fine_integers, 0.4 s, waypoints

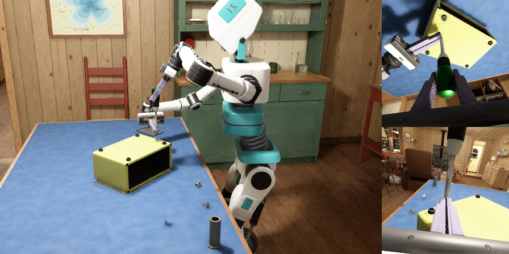R 464 130 202, -26 96 -14, 97 26 0, 2. L 469 142 370, 54 -1 -84, 0 100 -1, 37. Base. Camera 288 1880 829, 0 -95 -33, -100 -1 1
46375,13028,20238,-11010,-14309,-9544,192,46897,14165,37031,-7,25767,-153,3739,0,0,0

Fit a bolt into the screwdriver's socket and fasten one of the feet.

46272,13084,20544,-10934,-14245,-9542,310,46904,14151,36665,6,25786,-124,49,-4,8,4
